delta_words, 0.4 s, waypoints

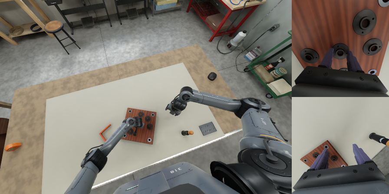R 210 791 180, -1 100 0, 84 1 -54, 77. L -65 976 90, -2 100 1, -88 -2 47, 44. Base. Camera 1023, 0 93 36, 100 0 0

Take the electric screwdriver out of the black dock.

R right 0 L right 2 up 39 away 2 tipaway 0
